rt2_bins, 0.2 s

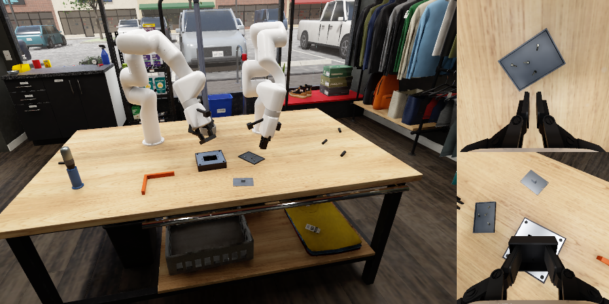R 395 -40 148, 43 34 -84, 51 -85 -9, 44. L 391 239 74, 0 -24 -97, -100 1 0, 10. Camera 1522 -112 629, -88 14 -45, 17 98 -4

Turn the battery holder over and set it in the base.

0 128 131 119 119 144 110 126 129 132 119 137 130 128 226
